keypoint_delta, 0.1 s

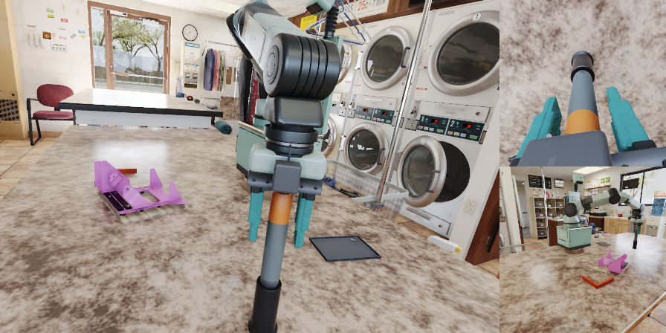R 58 197 350, 0 100 -1, -99 0 10, 54. Camera 371, 3 28 96, 99 -10 0

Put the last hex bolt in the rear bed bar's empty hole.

R500485500
